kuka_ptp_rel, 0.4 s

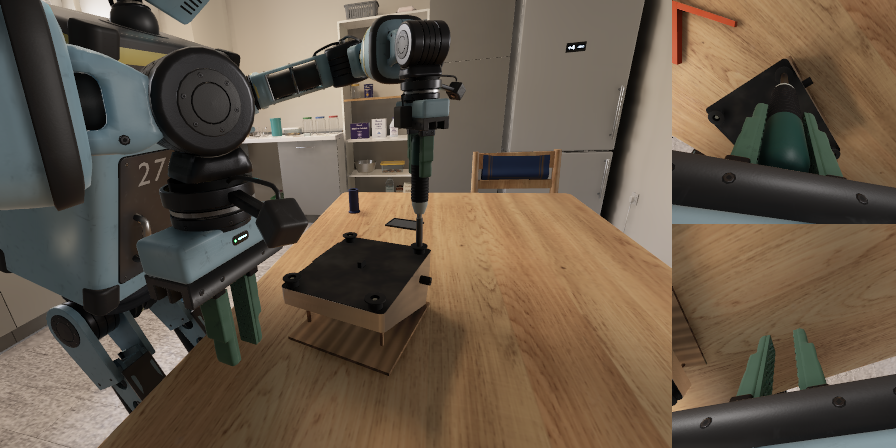R joints 115 67 -98 124 -90 86 -113, 395 -306 217, 0 0 -100, -18 -98 0, 20. L joints 124 24 -100 83 103 -88 88, 540 115 293, 0 0 -100, 50 -87 0, 33. Torso joints 459. Base. Camera 566 -530 419, -27 90 -34, 96 27 -7

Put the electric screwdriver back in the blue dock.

R: PTP_REL {A1 -0.07, A2 0.13, A3 -0.06, A4 0.24, A5 -0.09, A6 -0.06, A7 0.11}
L: PTP_REL {A1 1.92, A2 1.09, A3 0.92, A4 0.67, A5 1.37, A6 -1.98, A7 -0.23}
L: GRIP(22.6)
